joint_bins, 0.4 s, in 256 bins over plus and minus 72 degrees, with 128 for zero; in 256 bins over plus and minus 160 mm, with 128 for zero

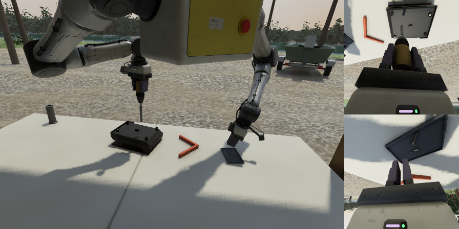R joints 14 64 -118 118 -35 -50 87, 19 -300 813, 22 19 -96, -60 80 2, 9. L joints 59 23 -87 127 62 -100 28, 311 31 1063, -1 0 -100, 96 29 -1, 37. Torso joints 522. Base. Camera -399 413 1287, 72 -57 -40, -61 -79 3

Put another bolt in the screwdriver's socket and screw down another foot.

123 128 137 133 146 123 148 26 128 128 128 128 128 128 128 72 128 128 128 128
